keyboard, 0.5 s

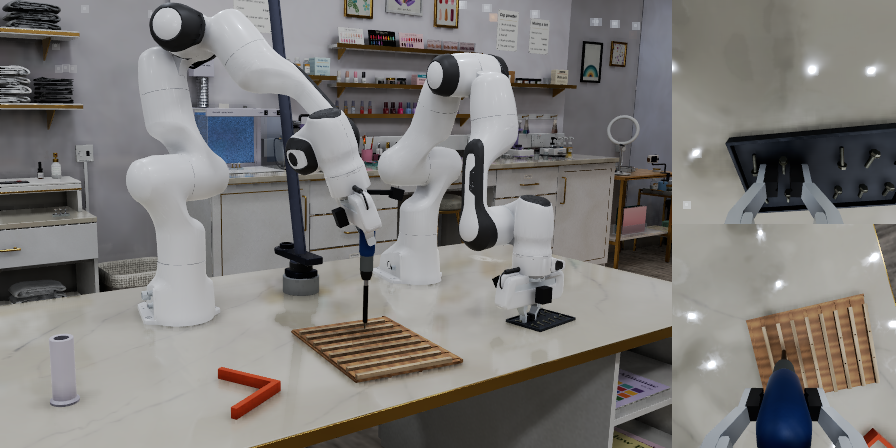R 71 284 1460, 33 94 9, 23 1 -97, 35. L 463 494 1571, 0 100 0, 83 0 56, 10. Camera 509, 0 17 98, 100 -1 0

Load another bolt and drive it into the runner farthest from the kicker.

R> a1 f5 w1 x34 L> x3
